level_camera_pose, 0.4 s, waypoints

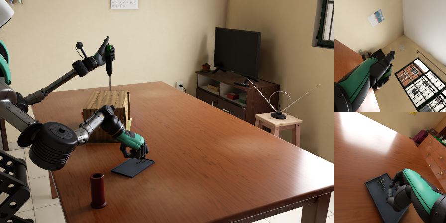R -118 554 1162, 0 98 18, 100 0 3, 0, tips 17 37 106, 18 58 108, 6 43 74, -10 40 66, -21 39 60. L -238 215 1701, 96 -22 16, 19 15 -97, 0, tips 67 -95 79, 21 -37 82, 6 -28 71, -10 -29 70, -29 -44 76. Base. Camera 582, 0 30 95, 100 0 0
R470638541500598518600500503000t500500500i500500500m500500500r500500500l500500500 L440554675596478516519515403000t500500500i500500500m500500500r500500500l500500500 B500500500

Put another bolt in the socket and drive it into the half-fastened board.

R471638541500598517600500503000m500500499 L441555675596478516519515403000t497499501i500500497m500498495r500499496l500500499
